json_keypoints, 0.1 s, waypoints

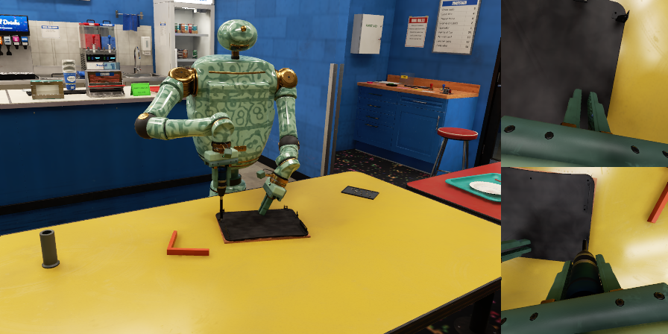R 475 -191 159, 2 1 -100, 18 -98 -1, 36. L 473 -25 30, -7 -42 -90, -99 17 0, 12. Base. Camera 1794 -624 661, -88 36 -30, 37 93 3
{"right": {"points": [472.5, -192.1, 279.3, 470.0, -163.1, 159.6, 480.0, -218.4, 159.2]}, "left": {"points": [481.0, 26.0, 138.5, 457.0, -21.9, 30.0, 488.3, -27.2, 30.0]}, "base": [0.0, 0.0, 0.000]}

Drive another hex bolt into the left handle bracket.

{"right": {"points": [474.0, -190.5, 298.7, 474.5, -179.2, 178.8, 477.9, -199.2, 178.6]}, "left": {"points": [480.9, 25.9, 136.1, 457.2, -21.9, 27.5, 488.3, -27.1, 27.6]}, "base": [-0.2, 0.6, 0.000]}
